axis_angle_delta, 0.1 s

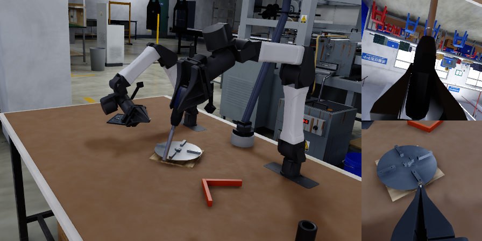R 387 -161 114, -8 89 -46, 97 18 18, 1. L 558 270 302, 91 3 -42, -7 99 -8, 29. Camera 1032 922 531, -57 -76 -31, -81 58 6

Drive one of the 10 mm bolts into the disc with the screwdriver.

right rotation: -0.02 0.65 0.76 0.1; gripper: 0.0
left position: -0.6 -4.2 0.0; rotation: 0.01 -0.25 -0.97 6.7; gripper: 1.9
